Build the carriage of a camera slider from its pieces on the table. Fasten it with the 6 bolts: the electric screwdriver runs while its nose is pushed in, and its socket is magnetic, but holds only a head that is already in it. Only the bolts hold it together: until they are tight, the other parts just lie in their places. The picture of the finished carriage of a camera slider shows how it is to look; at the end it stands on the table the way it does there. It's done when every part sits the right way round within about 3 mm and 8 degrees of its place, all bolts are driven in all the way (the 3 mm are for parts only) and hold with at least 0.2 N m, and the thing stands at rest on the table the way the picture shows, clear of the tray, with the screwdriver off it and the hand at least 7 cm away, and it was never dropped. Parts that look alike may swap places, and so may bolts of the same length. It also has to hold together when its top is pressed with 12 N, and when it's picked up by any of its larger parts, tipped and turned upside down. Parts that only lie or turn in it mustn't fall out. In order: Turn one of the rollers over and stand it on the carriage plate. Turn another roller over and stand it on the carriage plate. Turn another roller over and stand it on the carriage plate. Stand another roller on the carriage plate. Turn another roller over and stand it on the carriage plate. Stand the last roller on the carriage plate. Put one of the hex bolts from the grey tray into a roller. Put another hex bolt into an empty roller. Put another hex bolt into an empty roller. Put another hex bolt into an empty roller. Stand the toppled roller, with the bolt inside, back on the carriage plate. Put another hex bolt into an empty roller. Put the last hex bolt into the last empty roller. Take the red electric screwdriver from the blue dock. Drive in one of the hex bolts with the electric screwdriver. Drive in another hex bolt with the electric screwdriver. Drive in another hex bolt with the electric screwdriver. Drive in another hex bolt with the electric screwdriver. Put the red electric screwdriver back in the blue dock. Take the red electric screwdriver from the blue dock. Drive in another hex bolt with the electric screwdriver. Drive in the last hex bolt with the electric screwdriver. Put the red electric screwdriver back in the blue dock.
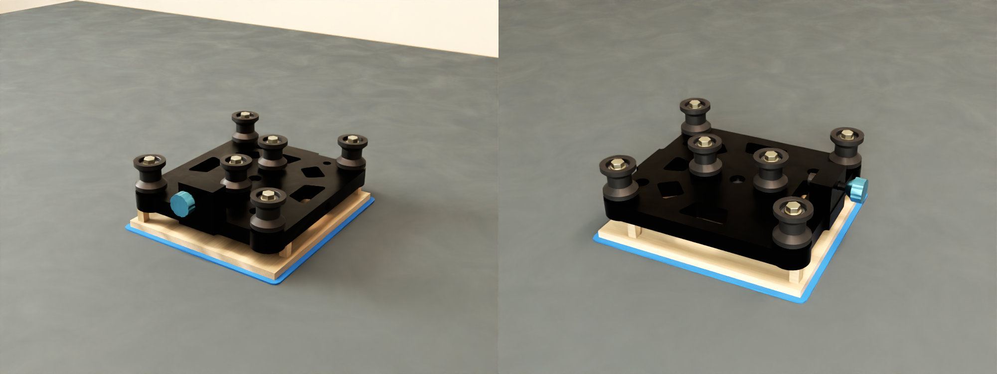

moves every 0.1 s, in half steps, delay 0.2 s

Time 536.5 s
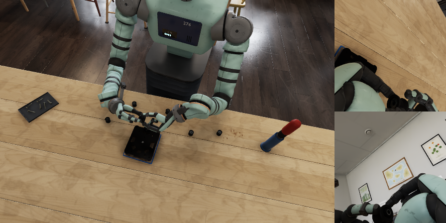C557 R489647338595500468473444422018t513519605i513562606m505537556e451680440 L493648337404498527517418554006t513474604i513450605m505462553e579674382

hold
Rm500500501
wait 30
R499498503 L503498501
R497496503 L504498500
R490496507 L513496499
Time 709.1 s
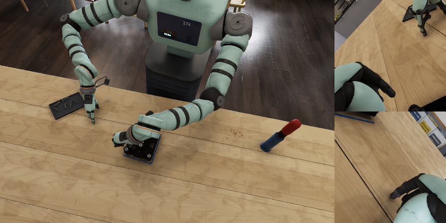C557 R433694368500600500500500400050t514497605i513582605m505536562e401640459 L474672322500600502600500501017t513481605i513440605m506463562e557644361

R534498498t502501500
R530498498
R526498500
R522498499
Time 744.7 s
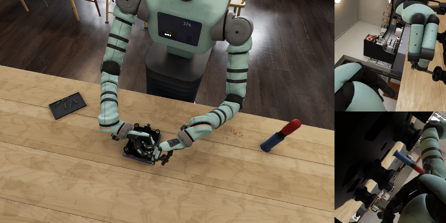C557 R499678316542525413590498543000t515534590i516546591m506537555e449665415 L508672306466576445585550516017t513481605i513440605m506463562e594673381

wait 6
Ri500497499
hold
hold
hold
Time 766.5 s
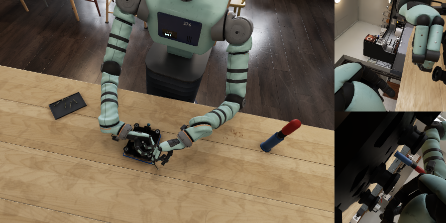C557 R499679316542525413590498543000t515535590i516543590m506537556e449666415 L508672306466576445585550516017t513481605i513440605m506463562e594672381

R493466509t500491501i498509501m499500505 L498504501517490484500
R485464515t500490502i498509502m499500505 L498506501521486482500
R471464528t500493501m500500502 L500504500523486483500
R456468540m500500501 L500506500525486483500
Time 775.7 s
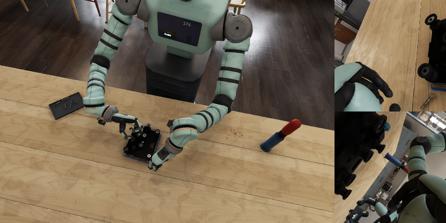C557 R485666328542525413590498543005t515526590i515552592m505537562e435666426 L509680305506600492581500558006t515474590i515447592m506464562e575663369

L490536513
L492538512
L496536510
L497530508
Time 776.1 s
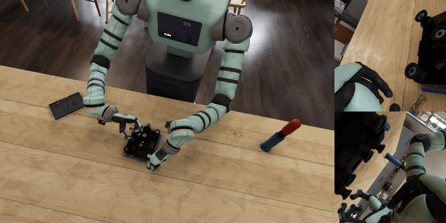C557 R485666328542525413590498543005t515526590i515552592m505537562e435666425 L507686307506600492581500558006t515474590i515447592m506464562e575665372

L498524505
L501520502
L501514502
L501508502
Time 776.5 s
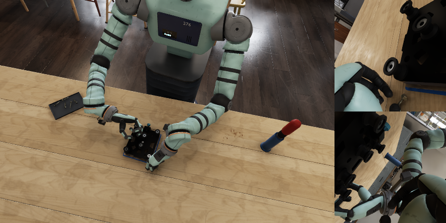C557 R485666328542525413590498543005t515526590i515552592m505537562e435666425 L506693309506600492581500558006t515474590i515447592m506464562e575668374

hold
L501498502
hold
hold
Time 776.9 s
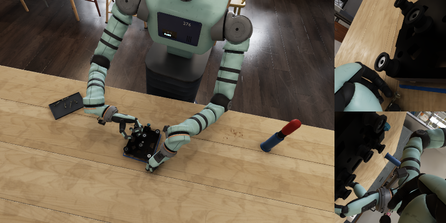C557 R485666328542525413590498543005t515526590i515552592m505537562e435666425 L506697309506600492581500558006t515474590i515447592m506464562e575668375

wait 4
Lt500499500i500501500
Lt500497499i500503499m500500499
L501498502t501494498i501505498m500500497
hold
L501498502t500497499m500500497
Lt500498500i500502500m500500497
Lt500498500i500502500
L501498502t500498500i500502500m500500497
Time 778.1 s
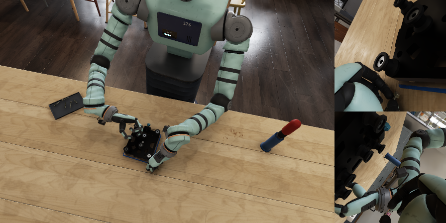C557 R485666328542525413590498543005t515526590i515552592m505537562e435666425 L506697309506600492581500558000t515468588i516452590m506463559e575668375

Lt500497499i500503499
L503500501t500498500i500502500m500500497
Lm500499498
Lt500498500i500502500
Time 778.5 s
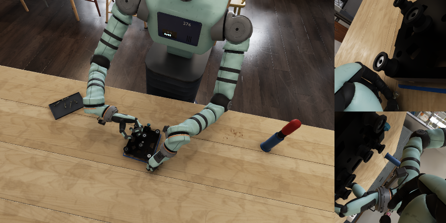C557 R485666328542525413590498543005t515526590i515552592m505537562e435666425 L506697309506600492581500558000t515467589i516454590m506463556e575668375

Lt500497499i500503499
Lm500500499
hold
hold
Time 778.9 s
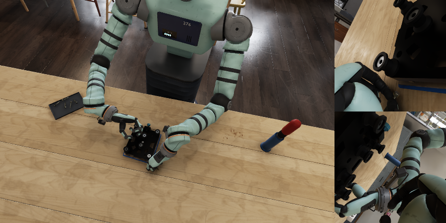C557 R485666328542525413590498543005t515526590i515552592m505537562e435666425 L506697309506600492581500558000t515466589i516454590m506463554e575668375

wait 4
L503498501i500502500
L503496501t500498500
L503492501m500500501
L501484502
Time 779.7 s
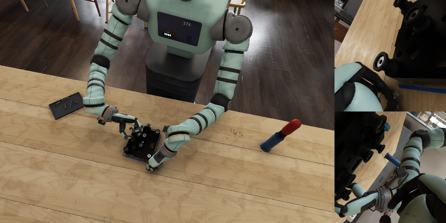C557 R485666328542525413590498543005t515526590i515552592m505537562e435666425 L506697309506600492581500558000t515466589i516454590m506463553e575668375

L501480502
L501482502m500500501
L501488502t500497499
hold
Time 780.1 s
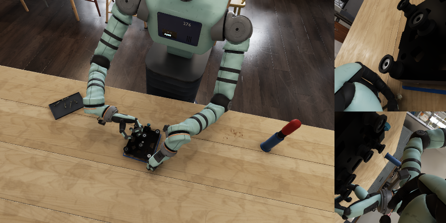C557 R485666328542525413590498543005t515526590i515552592m505537562e435666425 L506695309506600492581500558000t515466590i516454591m506463554e575668374

hold
Li501503499
hold
L501496502
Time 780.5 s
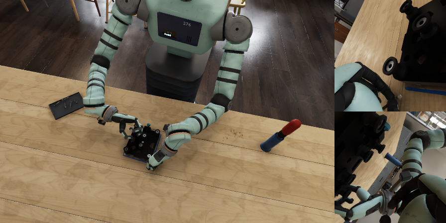C557 R485666328542525413590498543005t515526590i515552592m505537562e435666425 L506694309506600492581500558000t515466590i516454591m506463554e575667374

Lm500500501
hold
hold
hold
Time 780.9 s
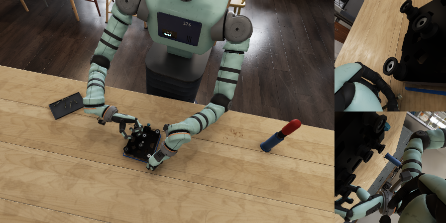C557 R485666328542525413590498543005t515526590i515552592m505537562e435666425 L506694309506600492581500558000t515466590i516454592m506463555e575667374

Lt501498498
hold
hold
hold
hold
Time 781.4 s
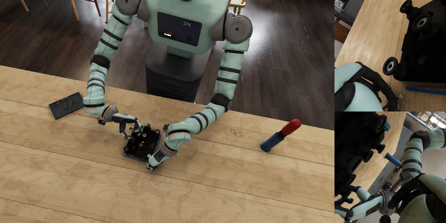C557 R485666328542525413590498543005t515526590i515552592m505537562e435666425 L506694309506600492581500558000t515466590i516455591m506463555e575667374

hold
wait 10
Lt501497499
hold
hold
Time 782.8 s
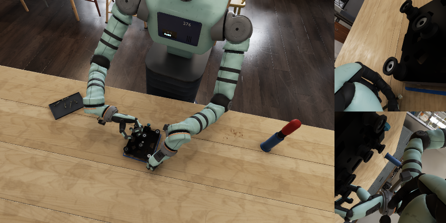C557 R485666328542525413590498543005t515526590i515552592m505537562e435666425 L506694309506600492581500558000t515466590i516455591m506463555e575667374

hold
hold
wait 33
L503496503498498501500
L503496503498496501500
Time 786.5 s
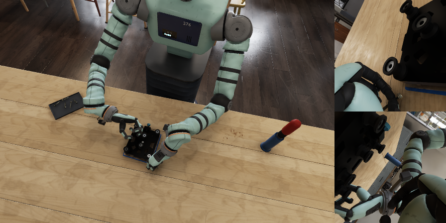C557 R485666328542525413590498543005t515526590i515552592m505537562e435666425 L506694309506600492581500558000t516466590i516455591m506463555e575667374

L508496508500490500500
L514494513500484500500
L522492517500476500500
L528492521500470500500
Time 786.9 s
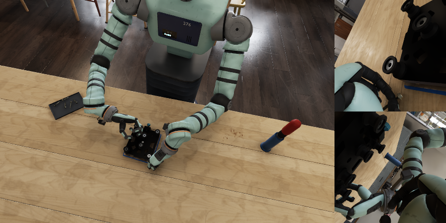C557 R485666328542525413590498543005t515526590i515552592m505537562e435666425 L507693309506600492578500563000t516466590i516455591m506463555e576668375

L532490523500466500500e504518524
L531490526500464500500e510514518
L531492526499464498500
L532492523501464497500e503512518
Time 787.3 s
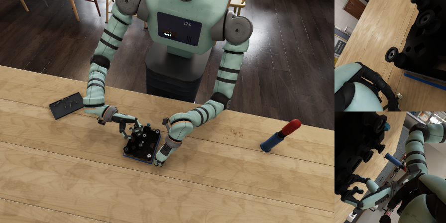C557 R485666328542525413590498543005t515526590i515552592m505537562e435666425 L512692313507600494564500577000t516466590i516455591m506463555e577673380

L530490524502464499500e507508510
L533492525500464500500e508506509
L532492523499464498500e505506511
L530490524501464497500e500506511
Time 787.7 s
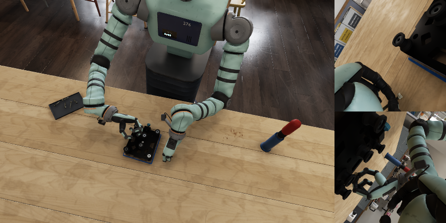C557 R485666328542525413590498543005t515526590i515552592m505537562e435666425 L519691319509600497541499591000t516466590i516455591m506463555e579676385

L531490526502464499500e497506512
L531490526500464500500e495508513
L530490524499464498500e491508515
L530490524501464497500
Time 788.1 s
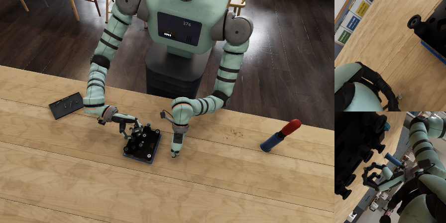C557 R485666328542525413590498543005t515526590i515552592m505537562e435666425 L527689325510600500511499599000t516466590i516455591m506463555e580678388

L530490524501464497500
L530492524501466497500e470510532
L527494523500468500500
L523496518500472500500
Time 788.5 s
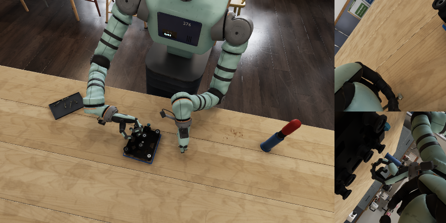C557 R485666328542525413590498543005t515526590i515552592m505537562e435666425 L534688330510599502484499599000t516466590i516455591m506463555e576680394

L517502514501480497500
L511506511501488497500
L504510505
L501510502500498500500
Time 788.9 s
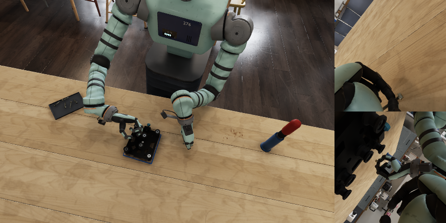C557 R485666328542525413590498543005t515526590i515552592m505537562e435666425 L538688333510599504467499594000t516466590i516455591m506463555e571682400

L501512502
L501512502
L501512502
L503514501
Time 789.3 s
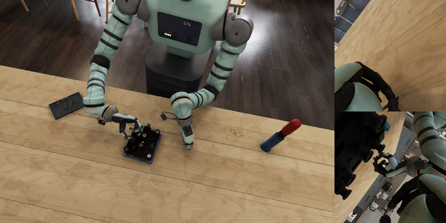C557 R485666328542525413590498543005t515526590i515552592m505537562e435666425 L539691334510599505465499594000t516466590i516455591m506463555e572682401

L503514501
L501512502e514500492
L501510502
L501506502
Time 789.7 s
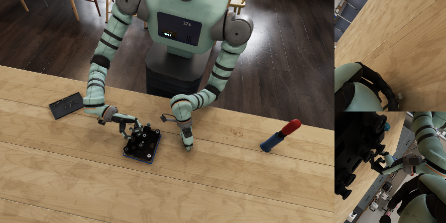C557 R485666328542525413590498543005t515526590i515552592m505537562e435666425 L539695334510599505465499593000t516466590i516455591m506463555e574683401

L501504502
Li500503498
L500502500
hold
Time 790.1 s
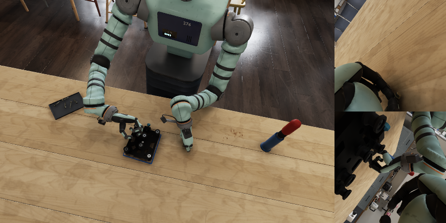C557 R485666328542525413590498543005t515526590i515552592m505537562e435666425 L539696334510599505464499593000t516466590i516454592m506463555e576683401

L501500502
hold
hold
hold
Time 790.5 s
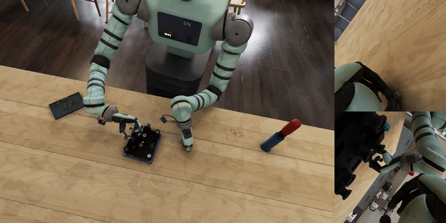C557 R485666328542525413590498543005t515526590i515552592m505537562e435666425 L539697334510599505465499593000t516466590i516454591m506463555e576683401

Lt500498500i500502499
Lm500500501
hold
Lt500499500m500500502
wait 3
Li500501500
Lt500499500
Lt500501500i500499500
Lt500502500
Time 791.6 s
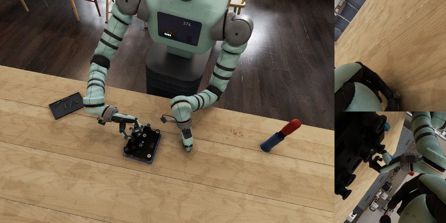C557 R485666328542525413590498543005t515526590i515552592m505537562e435666425 L539697334510599505465499593000t515466590i516454591m506463557e576683401

Lt500503500i500498500
Li500498500
Li499497500
hold
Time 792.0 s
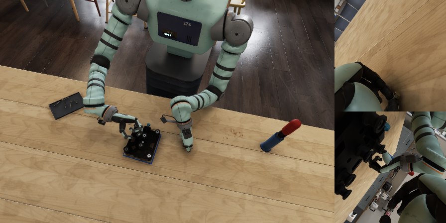C557 R485666328542525413590498543005t515526590i515552592m505537562e435666425 L539697334510599505465499593000t515468590i516453591m506463557e576683401

Lt500502500i499496501
Lt500504500i499494501m500500502
Li499494501m500501503
Li499495501m499501504
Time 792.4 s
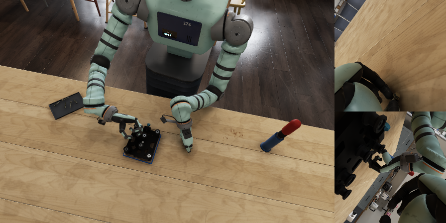C557 R485666328542525413590498543005t515526590i515552592m505537562e435666425 L539697334510599505465499594000t515469590i515451591m506463557e576683401

Lt499502500
L501490502
L503482501t500501501
L502468499i500501501
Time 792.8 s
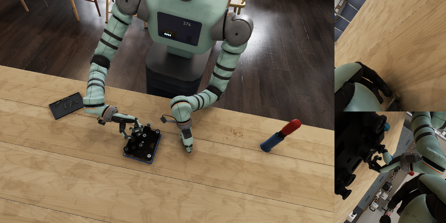C557 R485666328542525413590498543005t515526590i515552592m505537562e435666425 L539697334510599505465499594005t515473590i515446591m505464561e576683401

L501458502i500502500
L499464503i500503500
L501476502
hold
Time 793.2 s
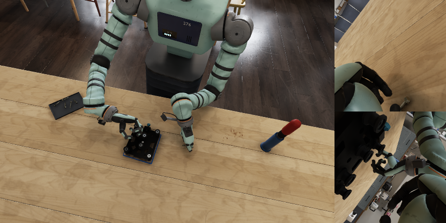C557 R485666328542525413590498543005t515526590i515552592m505537562e435666425 L539691334510599505465499594007t515474591i514445592m505464562e572682401

hold
hold
hold
L501496502
hold
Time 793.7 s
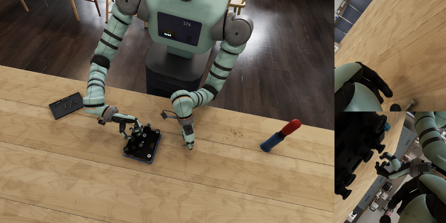C557 R485666328542525413590498543005t515526590i515552592m505537562e435666425 L539688334510599504465499594006t515474591i515447592m505464562e570682401

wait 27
L501496502500502500500
L500496500500506500500
L500496500498514501500
L501496502499522503500e535500485
L501494502499530503500
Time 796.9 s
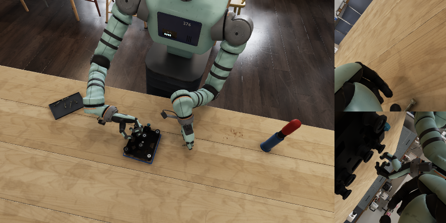C557 R485666328542525413590498543005t515526590i515552592m505537562e435666425 L539688334510599504466499594006t515474591i515447592m505464562e571682401

L501494502500534504500
L501496502502536504500
L500494500502538504500
L500494500500538504500e558488473
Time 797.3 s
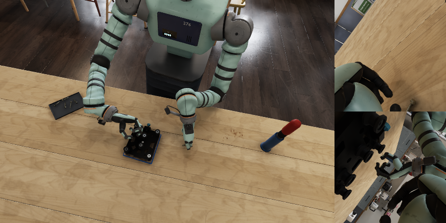C557 R485666328542525413590498543005t515526590i515552592m505537562e435666425 L538687334510600502484500599006t515474591i515447592m505464562e580682398

L501494502500538504500
L500494500502538504500
L500492500502536504500
L500492500502536504500
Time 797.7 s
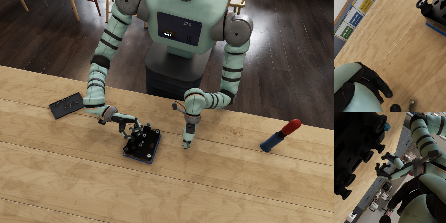C557 R485667328542525413590498543005t515526590i515552592m505537562e435666425 L538687333507600499512500599006t515474591i515447592m505464562e592680394

L500494500502538504500
L500494500502538504500
L500494500502538504500
L498494501502538504500
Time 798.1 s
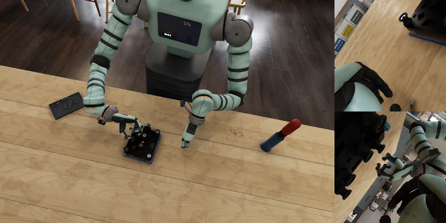C557 R485666328542525413590498543005t515526590i515552592m505537562e435666425 L537686333505600499540499592006t515474591i515447592m505464562e601677390

L498494501502538504500
L500494500502536504500
L500494500503536503500
L500494500503538501500
